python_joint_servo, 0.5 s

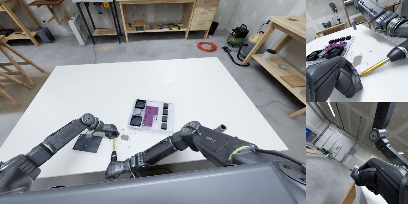R joints 40 2 -122 77 59 22 -8, 168 224 772, -19 65 -73, 2 75 66, 0, tips 30 55 86, 17 32 57, 5 30 59, -7 24 57, -18 23 57. L joints 25 46 -54 78 100 -64 -64, 371 212 757, -38 -10 -92, -24 97 0, 0, tips 15 -34 89, 16 -45 91, 5 -37 55, -8 -35 49, -18 -34 45. Torso joints 793. Base. Head -6 54. Camera 125 -6 1453, 58 -6 -81, -10 -99 0
right.servo_j([0.706, 0.028, -2.136, 1.340, 1.036, 0.392, -0.143])
right.gripper.move(0.000)
right.move_thumb(0.030, 0.055, 0.086)
right.move_index(0.017, 0.032, 0.057)
right.move_middle(0.005, 0.030, 0.059)
right.move_ring(-0.007, 0.024, 0.057)
right.move_little(-0.018, 0.023, 0.057)
left.servo_j([0.430, 0.807, -0.942, 1.356, 1.745, -1.120, -1.112])
left.gripper.move(0.000)
left.move_thumb(0.015, -0.034, 0.089)
left.move_index(0.016, -0.045, 0.091)
left.move_middle(0.005, -0.037, 0.055)
left.move_ring(-0.008, -0.035, 0.049)
left.move_little(-0.018, -0.034, 0.045)
torso.move(0.793)
base.move(0.000, 0.000, 0.000)
head.move(-0.104, 0.942)

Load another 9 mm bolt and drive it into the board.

right.servo_j([0.722, 0.016, -2.147, 1.319, 1.030, 0.402, -0.116])
right.move_thumb(0.028, 0.057, 0.084)
right.move_index(0.016, 0.038, 0.046)
right.move_middle(0.005, 0.038, 0.042)
right.move_ring(-0.009, 0.035, 0.043)
right.move_little(-0.018, 0.035, 0.039)
left.servo_j([0.430, 0.803, -0.943, 1.349, 1.745, -1.121, -1.116])
left.move_thumb(0.015, -0.036, 0.088)
left.move_index(0.016, -0.043, 0.090)
left.move_little(-0.017, -0.033, 0.045)
head.move(-0.104, 0.943)
